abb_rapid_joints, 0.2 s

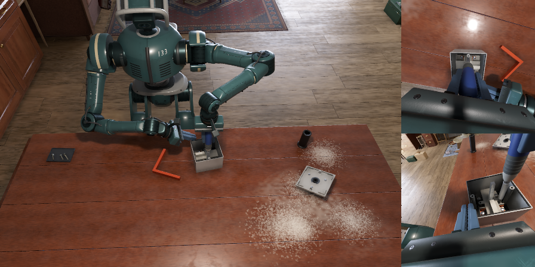R joints 47 12 -69 99 -104 53 -32, 342 176 99, -15 82 -55, 98 18 1, 3. L joints 110 55 -107 110 -80 85 53, 429 241 189, 1 0 -100, -1 -100 0, 29. Torso joints 342. Base. Camera 1176 187 1121, -64 2 -77, 4 100 -1
T_ROB_R: MoveAbsJ [47.4,11.9,-69.1,99.4,-103.7,53.3,-32.2], vmax, fine, tool0;
T_ROB_R: g_MoveTo 3.2;
T_ROB_L: MoveAbsJ [109.8,54.8,-107.2,110.3,-79.8,85.2,52.7], vmax, fine, tool0;
T_ROB_L: g_MoveTo 29.0;
Set_torso [341.7];
Set_base [0.0,0.0,0.0];

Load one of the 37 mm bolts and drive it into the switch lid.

T_ROB_R: MoveAbsJ [47.4,11.6,-69.8,98.3,-104.1,54.0,-31.9], vmax, fine, tool0;
T_ROB_R: g_MoveTo 6.6;
T_ROB_L: MoveAbsJ [109.3,54.8,-107.4,110.1,-80.0,84.8,52.4], vmax, fine, tool0;
T_ROB_L: g_MoveTo 0.0;
Set_torso [340.7];
